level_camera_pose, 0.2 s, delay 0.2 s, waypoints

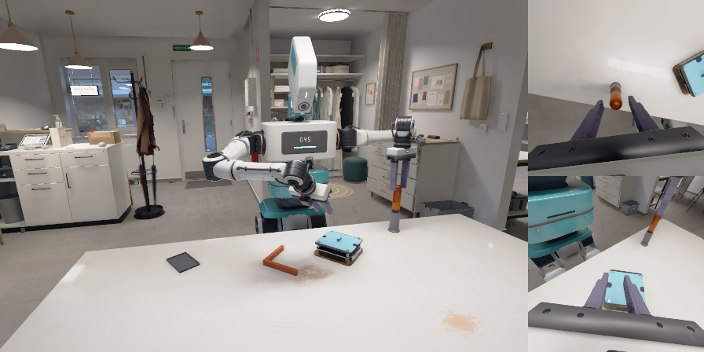R 208 359 953, 46 67 59, 79 0 -62, 35. L 560 332 1134, 0 100 0, -86 0 -50, 58. Base. Camera 535, -1 24 97, 100 2 0
R552590488546567559579500438035 L640583533500600500414500450058 B500500500

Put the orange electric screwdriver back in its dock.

R552590488546566559579500439035 L640573533500600500414500450058
